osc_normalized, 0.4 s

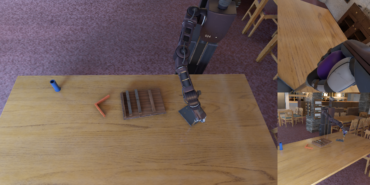R 647 -13 168, -6 8 -99, 62 79 2, 23, tips 12 20 104, 19 55 105, 5 56 104, -9 36 47, -18 35 42. Base. Camera 1162 -314 1180, -52 -9 -85, -21 98 2

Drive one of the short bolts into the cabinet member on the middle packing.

[0.005, 0.005, 0.003, 0.000, 0.000, 0.000, 0.81, 0.000, 0.000, 0.000, 0.000, 0.000, 0.000, 0.000, 0.000, 0.000, 0.000, 0.000, 0.000, 0.000, 0.000, 0.000, 0.000, 0.000, 0.000]
